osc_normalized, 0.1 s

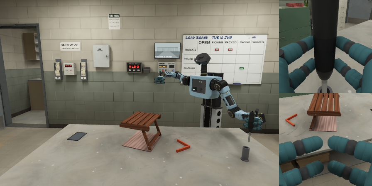R 443 -270 410, 66 67 -34, 71 -71 -1, 5, tips 19 -11 109, 19 10 109, -19 10 109, -19 -10 109. L 346 696 228, 96 27 0, 27 -96 -1, 21, tips 19 18 130, 19 -18 130, -19 -19 130, -19 18 129. Base. Camera 1450 1297 625, -43 -88 -18, -90 44 0

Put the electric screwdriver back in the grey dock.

[0.000, 0.000, 0.000, 0.000, 0.000, 0.000, 0.92, 0.000, 0.000, 0.000, 0.000, 0.000, 0.000, 0.000, 0.000, 0.000, 0.000, 0.000, 0.000, 0.035, 0.009, -0.006, -0.006, -0.003, 0.000, 0.90, 0.000, 0.000, 0.000, 0.000, 0.000, 0.000, 0.000, 0.000, 0.000, 0.000, 0.000, 0.000, 0.000, 0.000, 0.000]
